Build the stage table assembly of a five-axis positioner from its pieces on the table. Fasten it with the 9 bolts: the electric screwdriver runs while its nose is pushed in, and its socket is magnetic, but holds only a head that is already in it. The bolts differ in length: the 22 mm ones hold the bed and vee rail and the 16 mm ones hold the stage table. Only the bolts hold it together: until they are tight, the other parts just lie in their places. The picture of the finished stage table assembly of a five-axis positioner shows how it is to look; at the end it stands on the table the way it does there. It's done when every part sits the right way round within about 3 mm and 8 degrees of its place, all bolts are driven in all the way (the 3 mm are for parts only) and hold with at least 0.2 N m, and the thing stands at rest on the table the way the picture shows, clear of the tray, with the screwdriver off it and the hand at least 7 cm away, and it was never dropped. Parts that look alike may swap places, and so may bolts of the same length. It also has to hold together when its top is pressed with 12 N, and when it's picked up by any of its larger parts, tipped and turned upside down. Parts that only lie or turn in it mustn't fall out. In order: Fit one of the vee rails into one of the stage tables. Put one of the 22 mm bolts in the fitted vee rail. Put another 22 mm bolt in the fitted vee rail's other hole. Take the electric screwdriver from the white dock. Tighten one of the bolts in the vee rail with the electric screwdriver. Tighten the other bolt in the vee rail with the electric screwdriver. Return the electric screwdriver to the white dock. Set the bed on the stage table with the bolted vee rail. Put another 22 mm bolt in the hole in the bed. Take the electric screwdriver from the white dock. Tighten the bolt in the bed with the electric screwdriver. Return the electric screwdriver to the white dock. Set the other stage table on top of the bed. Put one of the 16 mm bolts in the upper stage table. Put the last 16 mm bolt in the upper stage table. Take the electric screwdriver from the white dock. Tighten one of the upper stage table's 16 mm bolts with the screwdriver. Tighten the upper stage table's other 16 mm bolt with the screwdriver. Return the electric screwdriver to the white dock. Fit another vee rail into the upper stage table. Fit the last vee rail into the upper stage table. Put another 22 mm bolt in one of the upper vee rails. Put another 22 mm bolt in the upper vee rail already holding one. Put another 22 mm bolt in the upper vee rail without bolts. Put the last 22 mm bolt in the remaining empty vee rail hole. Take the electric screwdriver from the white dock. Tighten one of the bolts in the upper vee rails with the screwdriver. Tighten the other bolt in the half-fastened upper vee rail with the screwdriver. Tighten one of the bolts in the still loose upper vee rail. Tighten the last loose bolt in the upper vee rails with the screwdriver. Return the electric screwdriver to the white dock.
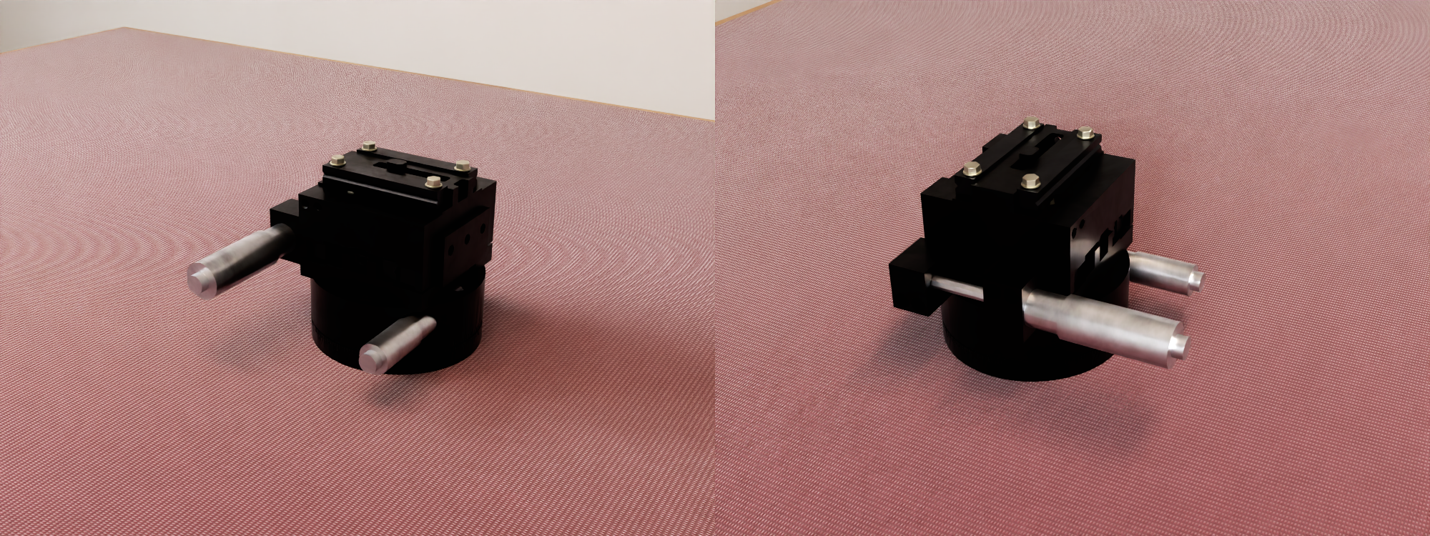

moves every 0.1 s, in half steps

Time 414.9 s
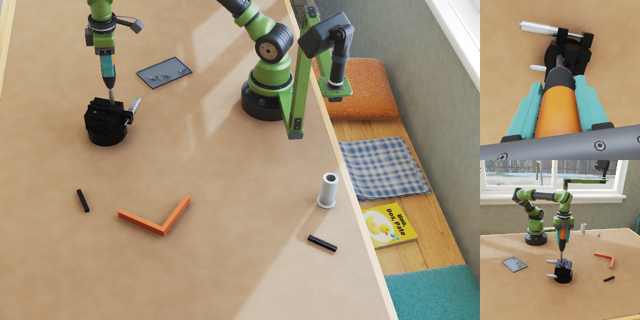C545 R427790619501600500514500401036e478744676

R500502500
R500492500
R502476496
R506462487
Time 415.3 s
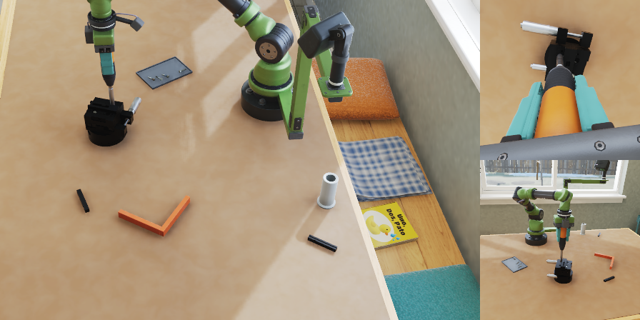C545 R427787619501600501513501401036e479742675

R514450464499498498500e502486467
R523452441493496497500
R534460424495496496500
R543466416498496497500
